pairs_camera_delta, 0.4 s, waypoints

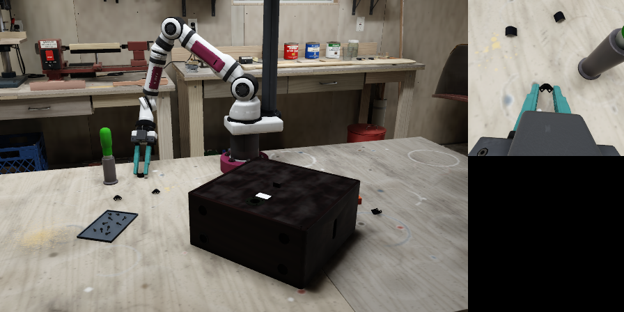R -316 51 1423, -4 97 -26, -100 -2 8, 24. Camera 553, 0 -94 -34

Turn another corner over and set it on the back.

position x=+1 y=-19 z=-7 rotation rx=+1.5 ry=-0.3 rz=+0.2 grip=-24
